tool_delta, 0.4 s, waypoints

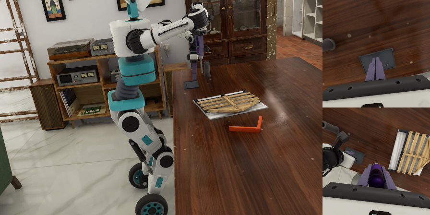R 178 418 1825, -2 100 -2, 23 -1 -97, 35. L 144 614 1987, -8 100 1, -15 -1 -99, 2. Base. Camera 663, -5 37 93, 99 13 0

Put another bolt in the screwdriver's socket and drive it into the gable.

R503481505501503502465 L512528488486483413498 B500500500
